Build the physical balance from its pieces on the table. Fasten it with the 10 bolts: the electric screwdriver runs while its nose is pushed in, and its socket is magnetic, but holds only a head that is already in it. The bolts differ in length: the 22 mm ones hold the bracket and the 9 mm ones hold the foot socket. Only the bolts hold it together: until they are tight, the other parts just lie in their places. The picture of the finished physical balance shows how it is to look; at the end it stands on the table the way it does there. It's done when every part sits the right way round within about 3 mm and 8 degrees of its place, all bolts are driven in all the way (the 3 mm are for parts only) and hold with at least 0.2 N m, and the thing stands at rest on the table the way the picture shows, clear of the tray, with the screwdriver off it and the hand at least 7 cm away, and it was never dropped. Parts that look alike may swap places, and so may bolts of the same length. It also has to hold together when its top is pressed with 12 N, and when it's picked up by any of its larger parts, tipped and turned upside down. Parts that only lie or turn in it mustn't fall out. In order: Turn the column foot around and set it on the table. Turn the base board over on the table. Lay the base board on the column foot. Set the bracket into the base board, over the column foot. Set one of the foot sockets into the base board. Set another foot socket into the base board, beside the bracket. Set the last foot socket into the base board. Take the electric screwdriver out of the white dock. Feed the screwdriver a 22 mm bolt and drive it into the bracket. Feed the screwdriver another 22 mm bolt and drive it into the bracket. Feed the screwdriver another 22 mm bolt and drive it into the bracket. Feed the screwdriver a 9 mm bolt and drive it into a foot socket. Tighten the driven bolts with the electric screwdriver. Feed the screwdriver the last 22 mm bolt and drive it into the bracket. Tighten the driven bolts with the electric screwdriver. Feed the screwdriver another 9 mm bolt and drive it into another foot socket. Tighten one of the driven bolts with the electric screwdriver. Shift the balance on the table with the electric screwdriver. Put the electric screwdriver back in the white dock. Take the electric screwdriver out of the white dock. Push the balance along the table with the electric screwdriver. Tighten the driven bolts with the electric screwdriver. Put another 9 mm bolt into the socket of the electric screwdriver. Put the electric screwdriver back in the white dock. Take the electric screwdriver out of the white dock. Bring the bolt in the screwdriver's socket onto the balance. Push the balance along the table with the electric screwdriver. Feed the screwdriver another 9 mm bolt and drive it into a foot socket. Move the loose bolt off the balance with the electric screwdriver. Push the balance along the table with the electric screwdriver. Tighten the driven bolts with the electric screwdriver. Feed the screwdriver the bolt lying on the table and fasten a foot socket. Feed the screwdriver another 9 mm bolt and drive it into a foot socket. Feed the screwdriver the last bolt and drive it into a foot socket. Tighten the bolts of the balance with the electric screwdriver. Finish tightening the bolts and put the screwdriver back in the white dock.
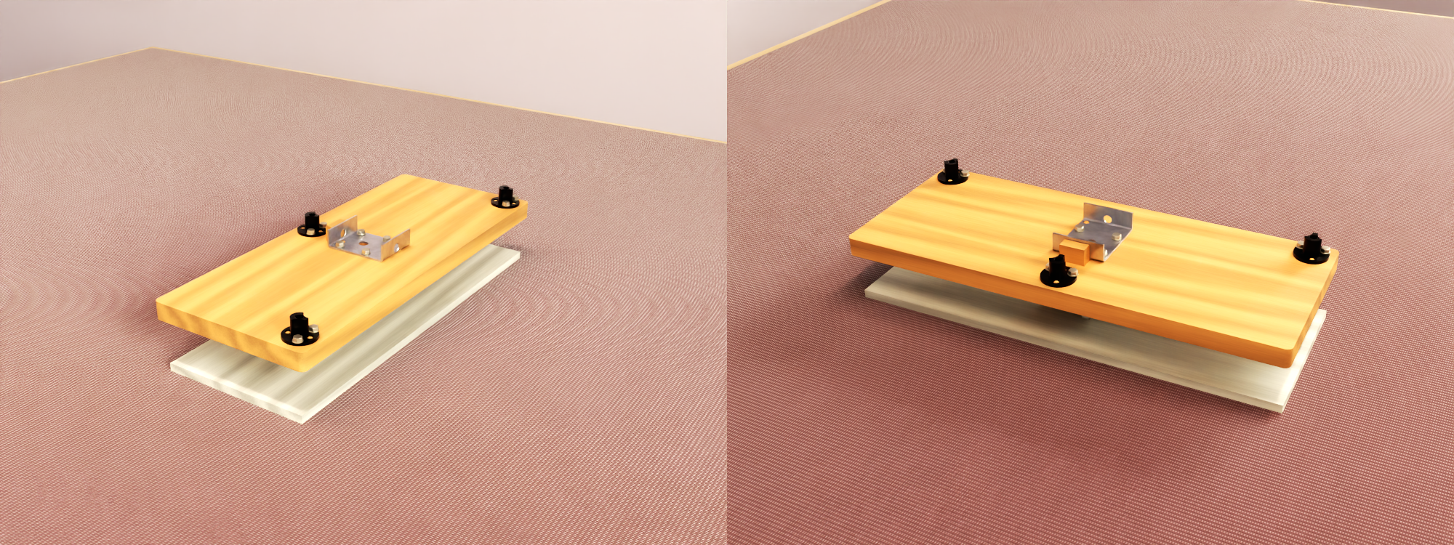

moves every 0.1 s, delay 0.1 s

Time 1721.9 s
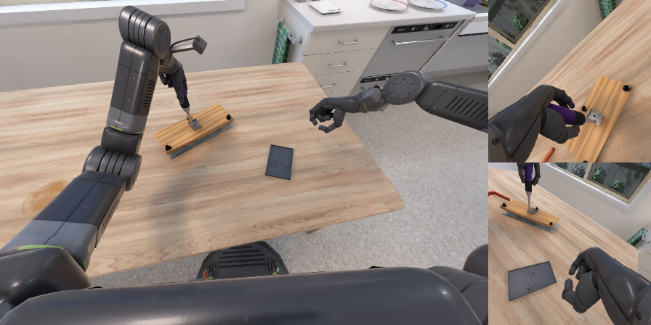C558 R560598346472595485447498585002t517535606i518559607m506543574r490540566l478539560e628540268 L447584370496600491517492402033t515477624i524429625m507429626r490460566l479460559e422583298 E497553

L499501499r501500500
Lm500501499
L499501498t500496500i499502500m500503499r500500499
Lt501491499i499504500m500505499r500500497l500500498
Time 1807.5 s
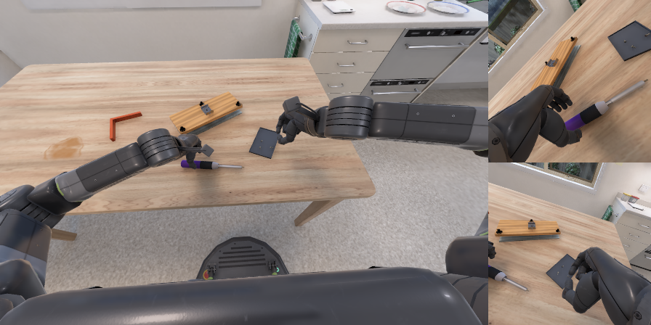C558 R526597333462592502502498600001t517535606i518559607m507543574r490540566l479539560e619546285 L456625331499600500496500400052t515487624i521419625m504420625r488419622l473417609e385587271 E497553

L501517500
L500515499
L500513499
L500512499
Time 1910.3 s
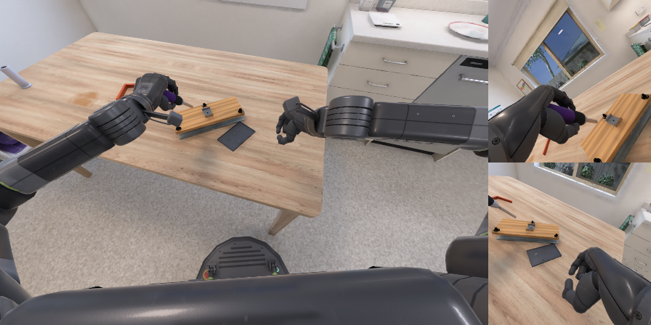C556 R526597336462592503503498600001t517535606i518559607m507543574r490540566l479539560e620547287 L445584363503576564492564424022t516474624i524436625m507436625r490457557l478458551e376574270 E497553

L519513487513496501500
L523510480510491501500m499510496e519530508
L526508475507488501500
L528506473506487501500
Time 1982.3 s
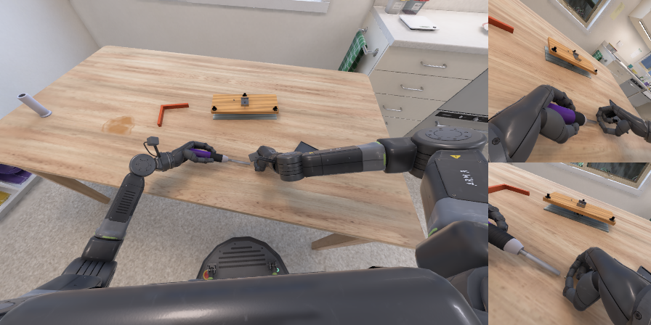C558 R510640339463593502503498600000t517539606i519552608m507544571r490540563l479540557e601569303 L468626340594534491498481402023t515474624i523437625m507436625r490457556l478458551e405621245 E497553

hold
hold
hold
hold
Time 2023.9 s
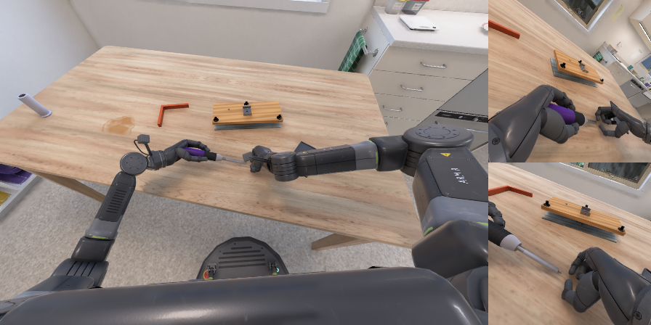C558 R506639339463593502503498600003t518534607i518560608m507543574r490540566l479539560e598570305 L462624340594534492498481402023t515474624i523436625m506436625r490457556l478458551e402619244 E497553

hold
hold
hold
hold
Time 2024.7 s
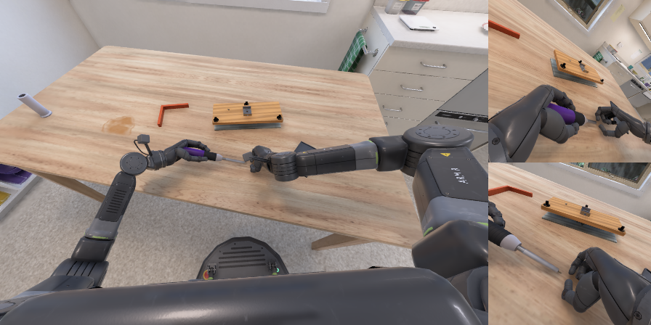C558 R506639339463593502503498600003t518534607i518560608m507543574r490540566l479539560e598570305 L462624340594534492498481402023t515474624i523436625m506436625r490457556l478458551e402619244 E497553

hold
hold
R501498499
R501497499 L500496499
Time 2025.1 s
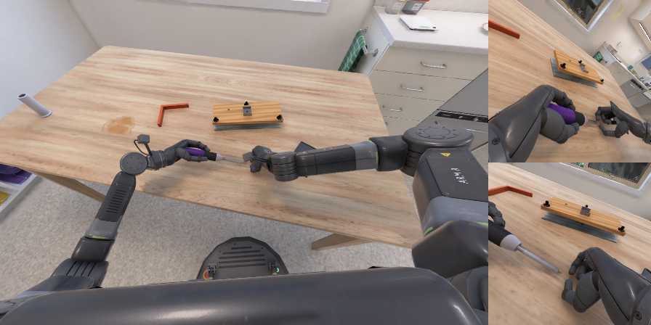C558 R506639339463593502503499600003t518534607i518560608m507543574r490540566l479539560e598570305 L462624340594534492498481402023t515474624i523436625m506436625r490457556l478458551e402619244 E497553

R502495499 L500493500
R504492499 L499488500501500502500
R508489500500499500500 L499482501501501505500
R513485500500499499500 L499473502501501509500
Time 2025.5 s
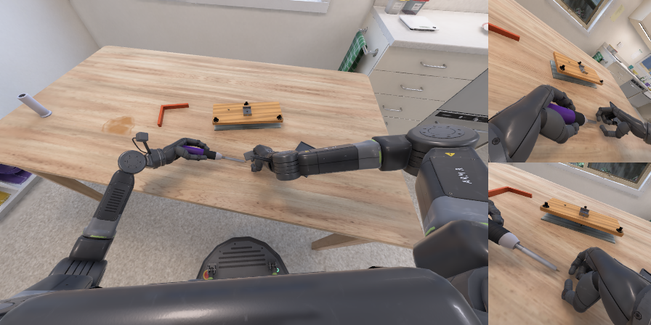C558 R507637339463593502502499600003t518534607i518560608m507543574r490540566l479539560e599569305 L462621340593536492498482402023t515474624i523436625m506436625r490457556l478458551e401618245 E497553

R520482500500499497500 L498466503501501513500e486486521
R526480500500499495500e518477492 L497459504501501517500
R531479500500499494500 L497455505501502520500
R535477501500499493500 L498452507502502523500
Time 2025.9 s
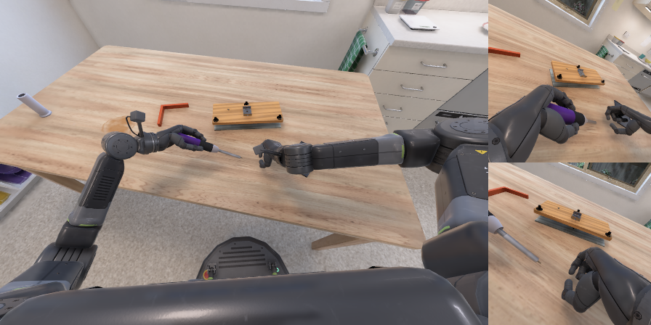C558 R516630339467594502501498600002t518534607i518560608m507543574r490540566l479539560e605562302 L461608342584553491500482402023t515474624i523436625m506436625r490457556l478458551e396612252 E497553

R537477501500498492500 L499453507502502525500
R538476500500498492500e523475479 L501453507503502527500
R538476500499498492500 L501454506503502529500
R538476500499498492500 L502456506503502530500
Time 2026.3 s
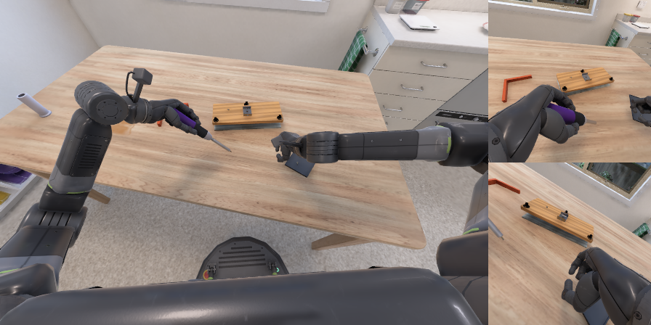C558 R533620340478598501498498600002t518534607i518560608m507543574r490540566l479539560e616550292 L459589345556583491504487401023t515474624i523436625m506436625r490457556l478458551e392593277 E497553

R538476500500498492500 L504460506502502531500
R538476501500498492500 L506463507502502531500e516443545
R538477502500498492500 L507467507503502529500e512438537
R537478501499499492500 L506473506503501524500e509444526
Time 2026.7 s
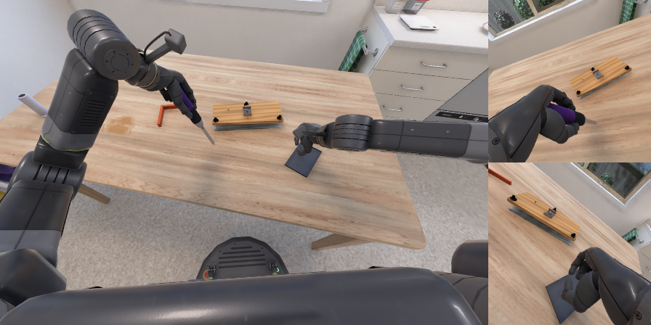C558 R547612341488599500495499600002t518534607i518560608m507543574r490540566l479539560e623546284 L459577348521597492506491401023t515474624i523436625m506436625r490457556l478458551e396578292 E497553

R534481500499499493500 L505481503502501518500e509457518
R527482500500499494500 L503485502501501513500
R521486500500499495500 L501491501501501508500e505481506
R514490500500499496500 L500495500
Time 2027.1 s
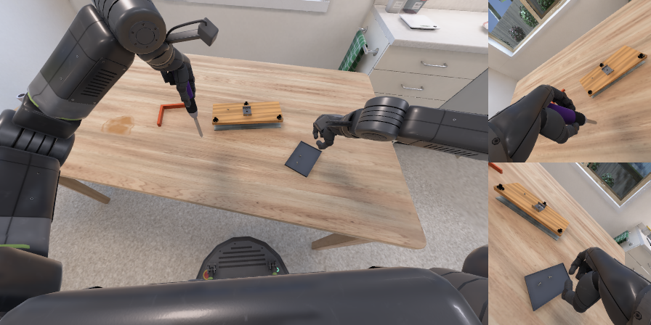C558 R560605341497600500494500600002t518534607i518560608m507543574r490540566l479539560e628543274 L460570350497600494507494400023t515474624i523436625m506436625r490457556l478458551e399560300 E497553

R508494500
R503497499
hold
L500497499500500500500
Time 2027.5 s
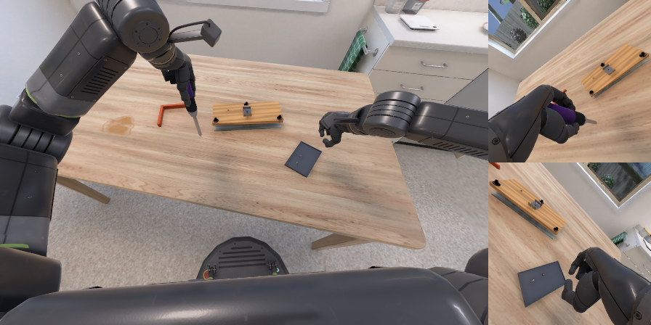C558 R563603341499600500493500600002t518534607i518560608m507543574r490540566l479539560e629543271 L460570350495600495506495400023t515474624i523436625m506436625r490457556l478458551e400558301 E497553

hold
hold
hold
Lt502476492 B502493493
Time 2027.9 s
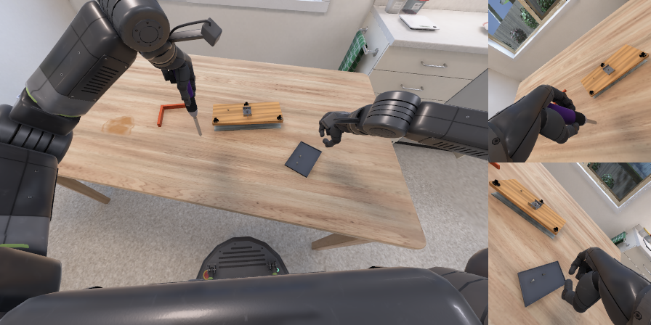C558 R563603341499600500493500600002t518534607i518560608m507543574r490540566l479539560e629543271 L460569350495600495506495400023t515474624i523436625m506436625r490457556l478458551e400557301 E497553

B507481480
B512467466
B515456456
B515454454
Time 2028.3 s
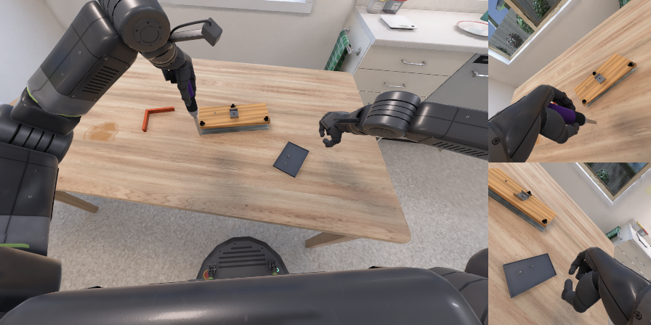C557 R572603341500600500497500600002t518534607i518560608m507543574r490540566l479539560e634544270 L470570354496600495502495400023t515474624i523436625m506436625r490457556l478458551e405558305 E497553

L502498499 B514459459
B510471471
B504487486
hold
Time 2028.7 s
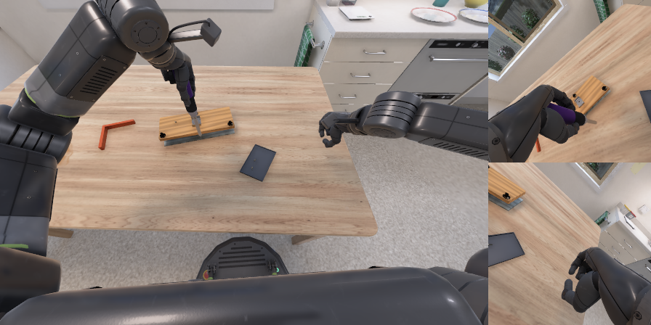C558 R566602334498600499495501600002t518534607i518560608m507543574r490540566l479539560e628541263 L463567345494600494505495400023t516474624i523436625m506436625r490457556l478458551e399555295 E497553

hold
hold
hold
Lt501476492
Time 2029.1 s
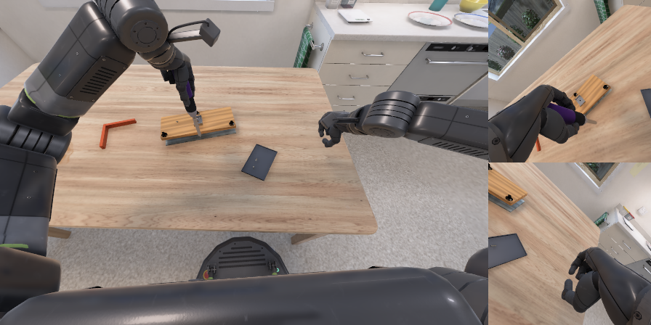C558 R568606338500600500495500600002t518534607i518560608m507543574r490540566l479539560e633546267 L465573349495600495504495400023t515474624i523436625m506436625r490457556l478458551e404561301 E497553

hold
hold
hold
hold
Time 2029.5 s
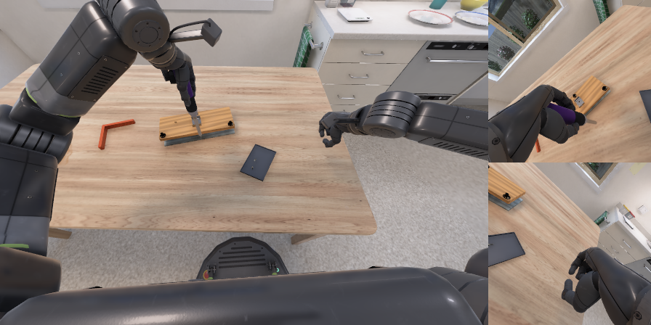C558 R565601335499600500494500600002t518534607i518560608m507543574r490540566l479539560e631541264 L463567345495600495505495400023t515474624i523436625m506436625r490457556l478458551e402555296 E497553

hold
hold
hold
L500498500
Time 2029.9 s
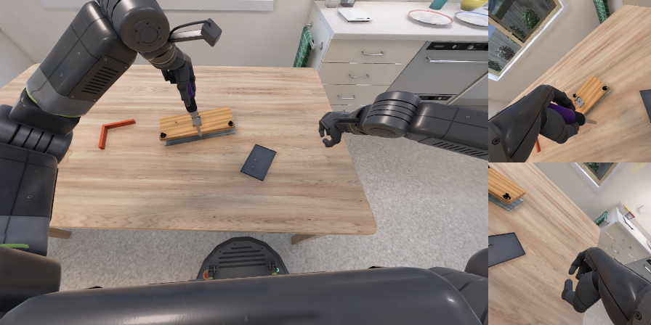C558 R564601334499600500493500600002t518534607i518560608m507543574r490540566l479539560e630541264 L461568343495600495506495400023t515474624i523436625m506436625r490457556l478458551e401556294 E497553

L502499504e501496501
L507501510501501499500e503492502
L513503516501502499500
L519505522502504499500e514497508
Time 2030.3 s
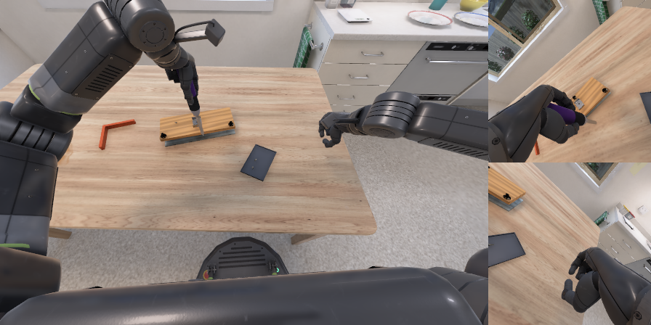C558 R564602334499600500493500600002t518534607i518560608m507543574r490540566l479539560e630541264 L464569347496600495505495400023t515474624i523436625m506436625r490457556l478458551e402554295 E497553

L523506526502504498500
L525506529503504498500
L526507530503504498500i499511496
L523507528503504498500
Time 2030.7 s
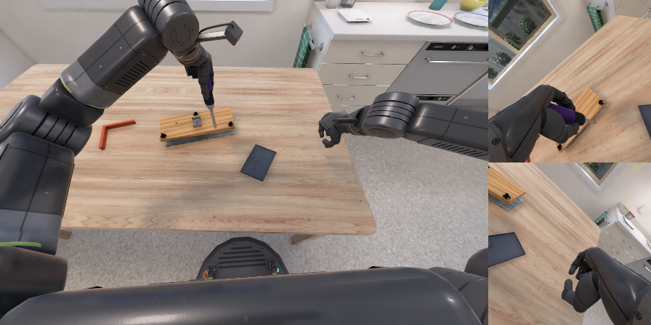C558 R565602335499600500494500600002t518534607i518560608m507543574r490540566l479539560e631541265 L475572360497600497499497400023t515474624i523436625m506436625r490457556l478458551e410554301 E497553

L520508524502504498500
L514508518i498511496
L509509511502501499500
L504507505502501499500
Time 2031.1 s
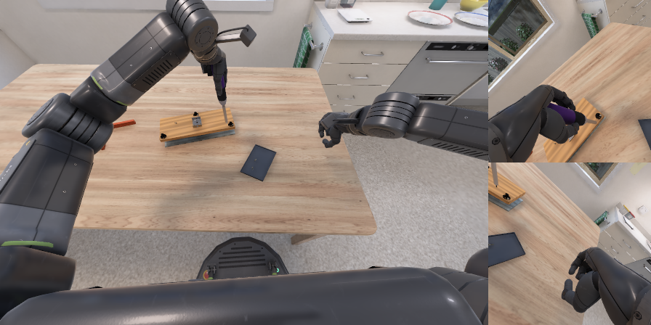C558 R565601335499600500494500600002t518534607i518560608m507543574r490540566l479539560e631541264 L483576369499600499494499400023t515474624i523436625m506436625r490457556l478458551e419556304 E497553

L501505501
hold
hold
L499498499
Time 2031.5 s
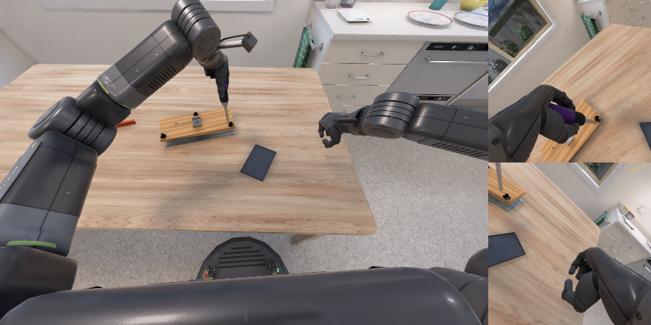C558 R565601335499600500494500600002t518534607i518560608m507543574r490540566l479539560e631541265 L483578370500600500494500400023t515474624i523436625m506436625r490457556l478458551e419557304 E497553

hold
hold
hold
hold
